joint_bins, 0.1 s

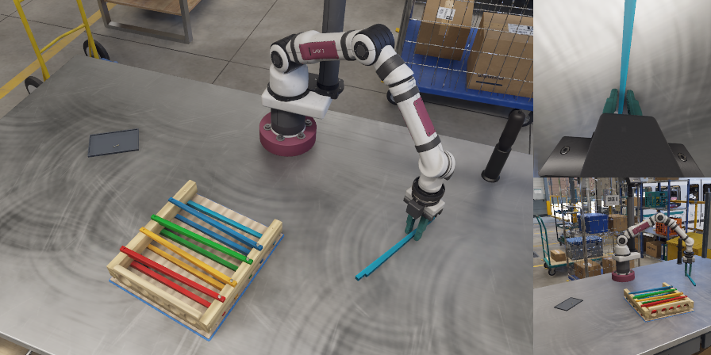R joints -60 55 82 -12 51 76, 237 414 773, -1 0 -100, -50 -87 0, 17. Camera 1027 354 1741, -63 -26 -73, -36 93 -2

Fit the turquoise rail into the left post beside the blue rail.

128 128 128 128 128 128 0
